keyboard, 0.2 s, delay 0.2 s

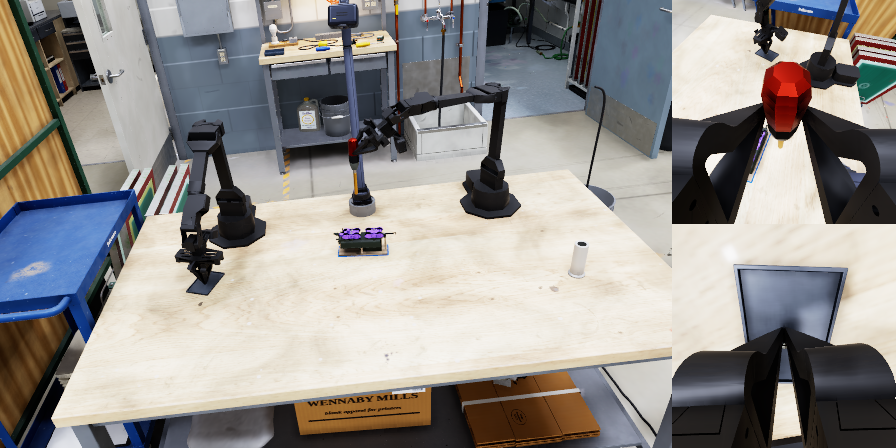R -508 988 1333, 0 100 0, -97 0 23, 2. L 2 672 1535, -81 57 -15, -21 -3 98, 30. Camera 1003, -5 52 85, 100 9 0

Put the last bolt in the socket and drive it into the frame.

R> a1 r1 w1 x2 L> x10
